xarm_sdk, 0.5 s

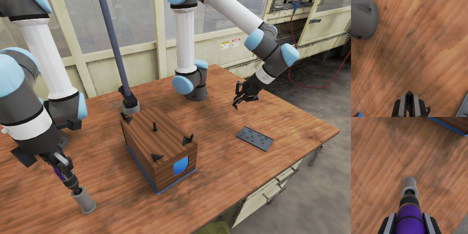R 464 -315 989, 0 0 -100, 87 50 0, 34. L 383 437 907, -41 -25 -87, 71 52 -48, 7. Camera 861 -183 1394, -67 38 -64, 50 87 -2
right.set_servo_cartesian([463.7, -314.6, 989.0, -179.9, 0.0, 120.0])
right.set_gripper_position(334)
left.set_servo_cartesian([383.1, 437.4, 907.3, -151.1, -2.1, 125.1])
left.set_gripper_position(74)

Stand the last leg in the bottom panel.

right.set_servo_cartesian([463.6, -314.8, 990.0, -180.1, -0.1, 120.0])
right.set_gripper_position(237)
left.set_servo_cartesian([370.2, 326.1, 935.0, -149.9, -19.6, 113.6])
left.set_gripper_position(0)
